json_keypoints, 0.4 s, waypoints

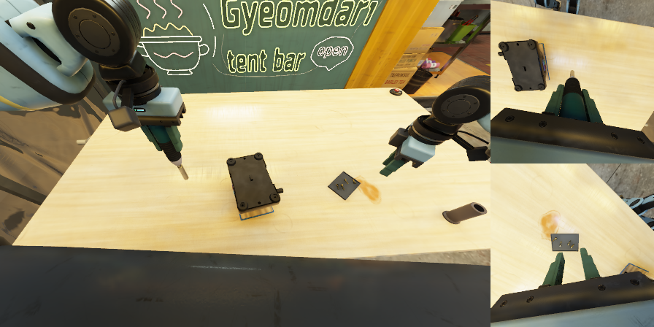R 459 -391 203, 0 0 -100, -82 58 0, 31. L 417 182 315, 0 0 -100, 0 100 0, 32. Base. Camera 171 3 580, 60 2 -80, 4 -100 0
{"right": {"points": [459.3, -391.1, 323.3, 479.8, -406.1, 203.3, 438.3, -376.8, 203.3]}, "left": {"points": [417.5, 182.3, 435.3, 417.4, 208.2, 315.3, 417.5, 156.5, 315.3]}, "base": [0.0, 0.0, 0.000]}

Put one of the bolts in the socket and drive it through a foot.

{"right": {"points": [469.1, -385.0, 282.3, 486.9, -381.6, 162.4, 452.2, -389.0, 162.3]}, "left": {"points": [437.5, 89.1, 446.5, 437.8, 98.9, 326.4, 437.8, 78.9, 326.5]}, "base": [-0.1, 0.2, 0.000]}
